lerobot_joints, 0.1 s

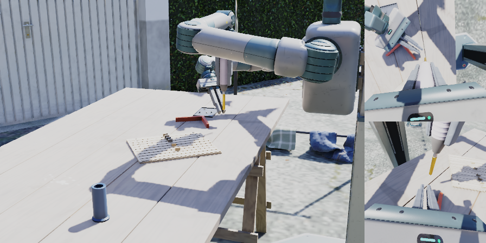R joints 63 48 -69 93 122 -90 93, 500 -195 70, -49 58 -65, 77 64 -2, 10. L joints 98 -2 -84 96 -82 95 9, 476 -146 206, 0 0 -100, -100 1 0, 35. Torso joints 616. Base. Camera -41 1696 618, 34 -89 -29, -94 -35 -2
{"right_j1.pos": 63.3, "right_j2.pos": 48.4, "right_j3.pos": -68.9, "right_j4.pos": 93.2, "right_j5.pos": 121.6, "right_j6.pos": -90.2, "right_j7.pos": 92.8, "right_grip.pos": 8, "left_j1.pos": 97.8, "left_j2.pos": -1.9, "left_j3.pos": -83.8, "left_j4.pos": 96.5, "left_j5.pos": -81.8, "left_j6.pos": 94.8, "left_j7.pos": 8.7, "left_grip.pos": 27, "t1.pos": 616.5, "forward.pos": 0.0, "left.pos": 0.0, "turn_left.pos": 0.0}

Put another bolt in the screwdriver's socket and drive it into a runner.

{"right_j1.pos": 68.4, "right_j2.pos": 48.6, "right_j3.pos": -72.3, "right_j4.pos": 89.5, "right_j5.pos": 114.6, "right_j6.pos": -94.7, "right_j7.pos": 99.7, "right_grip.pos": 9, "left_j1.pos": 97.5, "left_j2.pos": 4.6, "left_j3.pos": -84.6, "left_j4.pos": 101.7, "left_j5.pos": -81.6, "left_j6.pos": 94.2, "left_j7.pos": 20.6, "left_grip.pos": 0, "t1.pos": 616.6, "forward.pos": 0.0, "left.pos": 0.0, "turn_left.pos": 0.0}
